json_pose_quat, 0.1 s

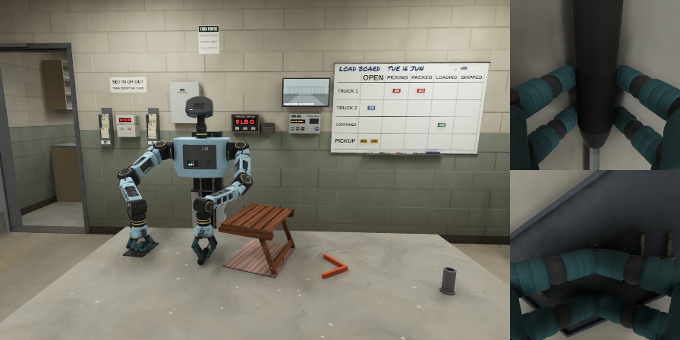R 546 -183 -5, 0 0 -100, -77 64 0, 0, tips 19 -5 108, 19 5 108, -19 6 109, -19 -6 109. L 575 124 18, 0 0 -100, 1 -100 0, 23, tips 19 20 131, 19 -19 130, -19 -19 130, -19 20 131. Base. Camera 1825 425 625, -98 -6 -18, -6 100 0
{"right": {"position": [0.546, -0.183, -0.005], "rotation": [0.000, 0.425, -0.905, 0.000], "gripper": 0.000, "thumb": [0.019, -0.005, 0.108], "index": [0.019, 0.005, 0.108], "middle": [-0.019, 0.006, 0.109], "ring": [-0.019, -0.006, 0.109]}, "left": {"position": [0.575, 0.124, 0.018], "rotation": [0.001, -1.000, -0.007, -0.001], "gripper": 0.023, "thumb": [0.019, 0.020, 0.131], "index": [0.019, -0.019, 0.130], "middle": [-0.019, -0.019, 0.130], "ring": [-0.019, 0.020, 0.131]}, "base": [0.000, 0.000, 0.000]}

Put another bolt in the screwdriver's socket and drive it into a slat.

{"right": {"position": [0.546, -0.184, -0.002], "rotation": [-0.001, 0.424, -0.906, 0.000], "thumb": [0.019, -0.003, 0.107], "index": [0.019, 0.002, 0.107], "middle": [-0.019, 0.001, 0.106], "ring": [-0.019, -0.001, 0.106]}, "left": {"position": [0.575, 0.124, 0.019], "gripper": 0.008, "thumb": [0.019, -0.002, 0.122], "index": [0.019, 0.016, 0.109], "middle": [-0.019, 0.017, 0.108], "ring": [-0.019, -0.018, 0.107]}}
